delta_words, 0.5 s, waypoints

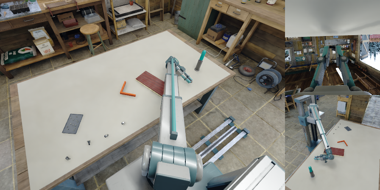R 399 857 810, 68 38 -63, 68 -1 73, 14. Base. Camera 902, 0 79 61, 100 0 0

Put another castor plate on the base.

R left 61 up 45 near 37 tipaway 27 cw 14 tipleft 4 close 5
